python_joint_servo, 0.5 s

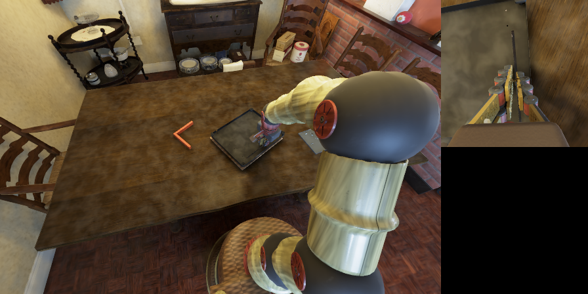R joints 15 -7 37 109 -13 26 63, 506 -154 823, 23 -17 -96, -90 -41 -15, 6. Torso joints 46. Base. Camera 45 174 1527, 56 -13 -82, -22 -97 0
arm.servo_j([0.258, -0.125, 0.645, 1.900, -0.229, 0.460, 1.105])
arm.gripper.move(0.006)
torso.move(0.046)
base.move(0.000, 0.000, 0.000)

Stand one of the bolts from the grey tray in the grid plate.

arm.servo_j([0.260, -0.124, 0.659, 1.905, -0.242, 0.434, 1.117])
